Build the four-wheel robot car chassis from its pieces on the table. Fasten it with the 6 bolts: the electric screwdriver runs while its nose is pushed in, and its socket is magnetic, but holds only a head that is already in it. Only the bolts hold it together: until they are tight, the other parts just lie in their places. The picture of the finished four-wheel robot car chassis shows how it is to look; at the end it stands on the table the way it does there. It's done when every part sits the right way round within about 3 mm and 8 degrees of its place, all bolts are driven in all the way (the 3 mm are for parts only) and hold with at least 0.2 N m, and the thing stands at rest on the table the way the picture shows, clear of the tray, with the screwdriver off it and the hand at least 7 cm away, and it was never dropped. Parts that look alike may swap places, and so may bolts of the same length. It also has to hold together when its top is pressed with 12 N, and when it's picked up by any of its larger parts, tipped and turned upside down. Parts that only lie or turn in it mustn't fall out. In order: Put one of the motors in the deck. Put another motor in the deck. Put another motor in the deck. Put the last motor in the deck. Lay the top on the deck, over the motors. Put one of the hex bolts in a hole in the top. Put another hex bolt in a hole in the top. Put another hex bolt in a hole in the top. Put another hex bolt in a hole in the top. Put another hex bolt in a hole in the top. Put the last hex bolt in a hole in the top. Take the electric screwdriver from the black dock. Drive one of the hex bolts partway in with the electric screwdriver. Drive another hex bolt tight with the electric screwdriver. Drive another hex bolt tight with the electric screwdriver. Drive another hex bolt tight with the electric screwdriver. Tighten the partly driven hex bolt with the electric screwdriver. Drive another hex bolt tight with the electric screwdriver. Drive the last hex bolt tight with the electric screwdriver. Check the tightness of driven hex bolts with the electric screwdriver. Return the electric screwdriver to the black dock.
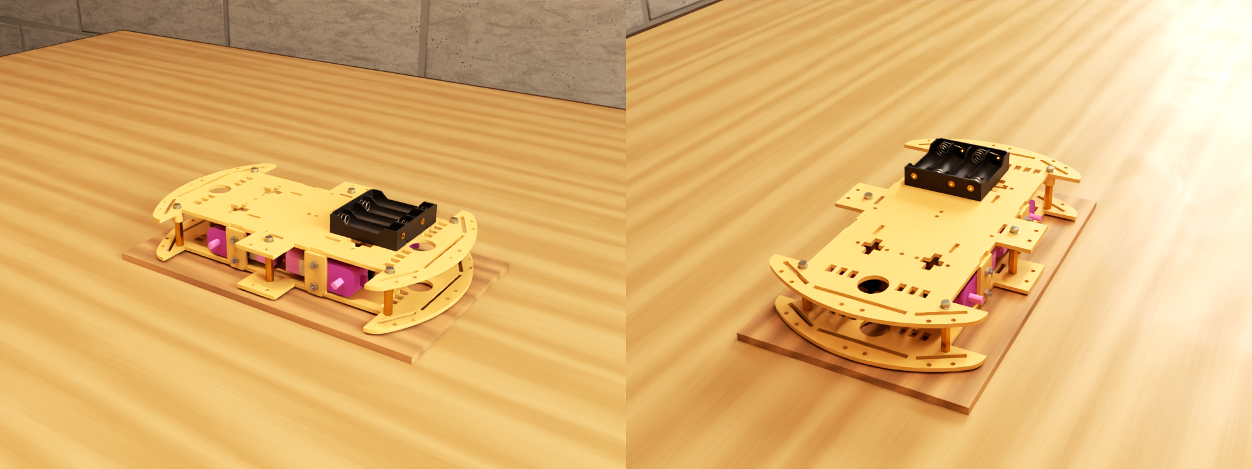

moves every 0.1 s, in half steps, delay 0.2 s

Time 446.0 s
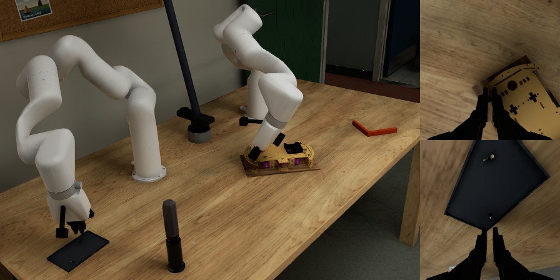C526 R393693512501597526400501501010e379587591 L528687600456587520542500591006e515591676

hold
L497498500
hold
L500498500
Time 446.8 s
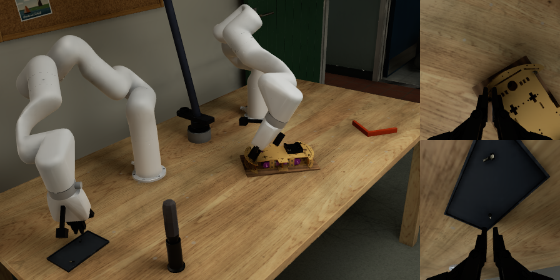C526 R393693512501597526400501501010e379587591 L528687600456587520542500591006e515591676

L498502501
L499502498
hold
L500502500
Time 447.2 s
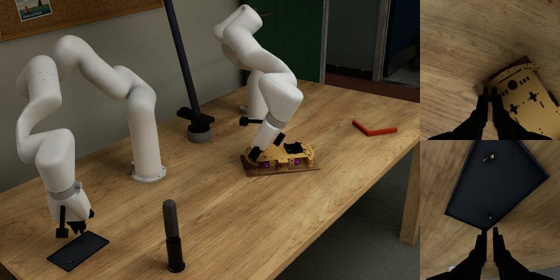C526 R393693512501597526400501501010e379587591 L528687599456587520542500591006e515591676

L500502500
hold
hold
L503502500
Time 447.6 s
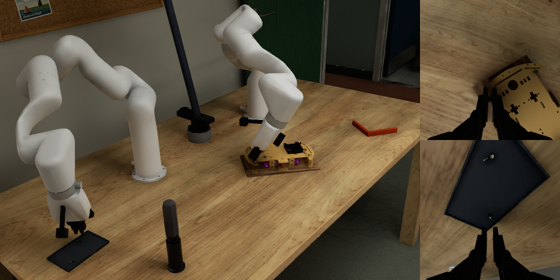C526 R393693512501597526400501501010e379587591 L528687599456587520542500591006e515591676

hold
L501500502
hold
L498502501
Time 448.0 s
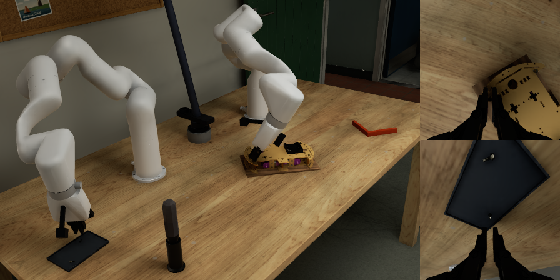C526 R393693512501597526400501501010e379587591 L528687599456587520542500591006e515591676

L497500500
hold
L499500498
L499502498
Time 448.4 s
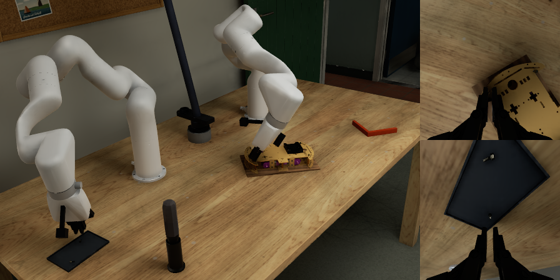C526 R393693512501597526400501501010e379587591 L528688600456588520542500591006e515591676

L499504498
L500504500
hold
L500504500
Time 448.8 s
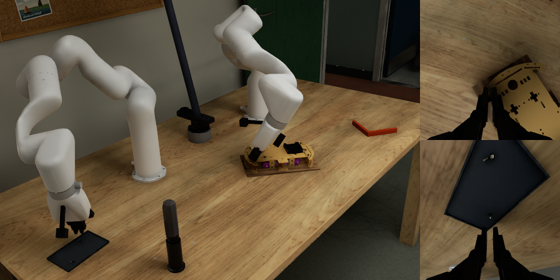C526 R393693512501597526400501501010e379587591 L528688599456587520542500591006e515591676

hold
hold
hold
hold
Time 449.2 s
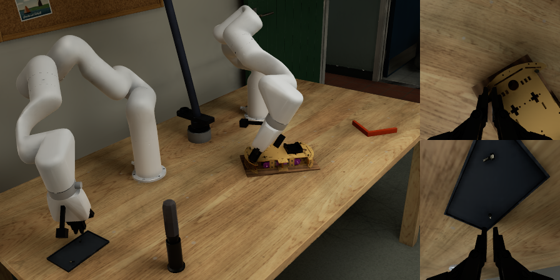C526 R393693512501597526400501501010e379587591 L528689599456587520542500591006e515592675

hold
hold
hold
hold
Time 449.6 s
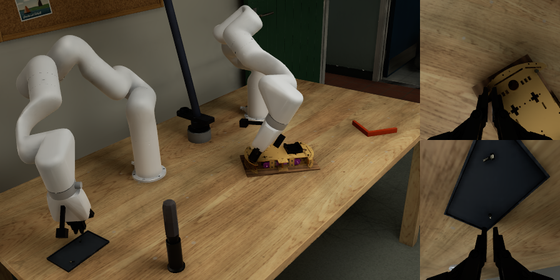C526 R393693512501597526400501501010e379587591 L528689599456587520542500591006e515592675

hold
hold
hold
hold
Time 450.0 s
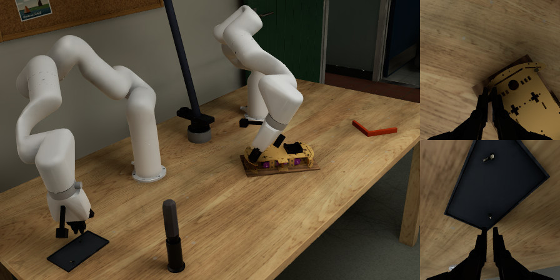C526 R393693512501597526400501501010e379587591 L528689599456587520542500591006e515592675

hold
hold
hold
hold
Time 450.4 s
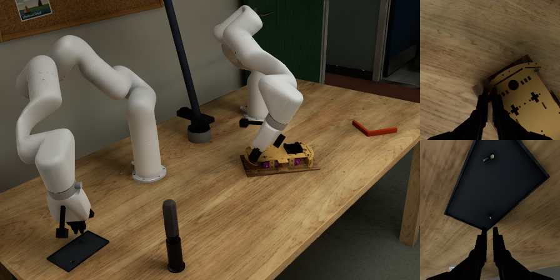C526 R393693512501597526400501501010e379587591 L528689599456587520542500591006e515592675

hold
hold
hold
hold
